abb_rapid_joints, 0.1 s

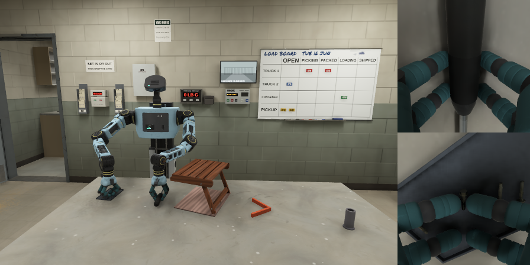R joints 59 28 -76 67 65 -78 -102, 545 -184 -4, 0 0 -100, -76 65 0, 3, tips 19 -10 109, 19 10 109, -19 10 109, -19 -10 109. L joints 56 11 -57 52 48 -87 123, 576 124 18, 0 0 -100, 1 -100 0, 23, tips 19 20 131, 19 -19 130, -19 -19 130, -19 20 131. Torso joints 690. Base. Camera 1825 425 625, -98 -6 -18, -6 100 0
T_ROB_R: MoveAbsJ [59.1,28.5,-76.4,66.6,65.5,-77.5,-102.2], vmax, fine, tool0;
T_ROB_R: g_MoveTo 3.5;
T_ROB_R: Set_thumb [18.6,-9.8,108.5];
T_ROB_R: Set_index [18.6,9.8,108.6];
T_ROB_R: Set_middle [-18.6,9.7,109.1];
T_ROB_R: Set_ring [-18.6,-9.7,109.1];
T_ROB_L: MoveAbsJ [55.5,11.1,-56.6,52.0,48.5,-86.6,122.7], vmax, fine, tool0;
T_ROB_L: g_MoveTo 22.9;
T_ROB_L: Set_thumb [18.6,20.2,130.7];
T_ROB_L: Set_index [18.6,-18.9,130.1];
T_ROB_L: Set_middle [-18.6,-19.0,130.3];
T_ROB_L: Set_ring [-18.6,19.9,130.5];
Set_torso [690.0];
Set_base [0.0,0.0,0.0];

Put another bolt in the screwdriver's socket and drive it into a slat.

T_ROB_R: MoveAbsJ [59.0,28.0,-76.5,65.7,65.4,-77.2,-103.0], vmax, fine, tool0;
T_ROB_R: Set_thumb [18.6,-9.7,108.4];
T_ROB_R: Set_index [18.6,10.1,108.8];
T_ROB_R: Set_middle [-18.6,9.9,108.6];
T_ROB_R: Set_ring [-18.6,-9.9,108.6];
T_ROB_L: MoveAbsJ [55.6,11.1,-56.5,51.9,48.5,-86.7,122.7], vmax, fine, tool0;
T_ROB_L: g_MoveTo 8.2;
T_ROB_L: Set_thumb [18.7,-2.2,122.2];
T_ROB_L: Set_index [18.6,16.0,109.0];
T_ROB_L: Set_middle [-18.6,17.2,107.9];
T_ROB_L: Set_ring [-18.6,-18.1,106.5];
Set_base [0.1,-0.2,0.0];
